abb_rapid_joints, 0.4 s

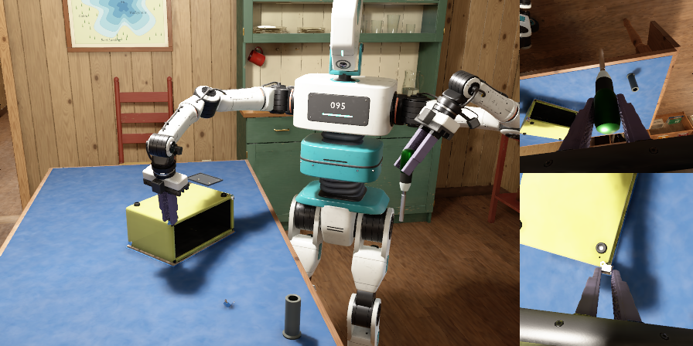R joints 98 33 -122 44 112 -91 14, 547 -407 172, -25 -9 -96, 12 98 -12, 18. L joints 93 74 -65 111 112 -84 -18, 446 253 390, 29 -47 -83, 86 51 1, 38. Torso joints 397. Base. Camera 1829 372 829, -88 -34 -33, -36 93 1
T_ROB_R: MoveAbsJ [97.7,33.1,-122.4,44.1,111.7,-90.8,14.2], vmax, fine, tool0;
T_ROB_R: g_MoveTo 18.1;
T_ROB_L: MoveAbsJ [92.8,73.7,-65.3,111.2,111.8,-83.5,-17.5], vmax, fine, tool0;
T_ROB_L: g_MoveTo 37.7;
Set_torso [396.8];
Set_base [0.0,0.0,0.0];

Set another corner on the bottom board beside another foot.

T_ROB_R: MoveAbsJ [97.6,34.1,-122.1,45.2,111.8,-89.9,19.9], vmax, fine, tool0;
T_ROB_R: g_MoveTo 12.2;
T_ROB_L: MoveAbsJ [92.9,73.7,-65.2,111.2,111.9,-83.6,-17.5], vmax, fine, tool0;
T_ROB_L: g_MoveTo 0.5;
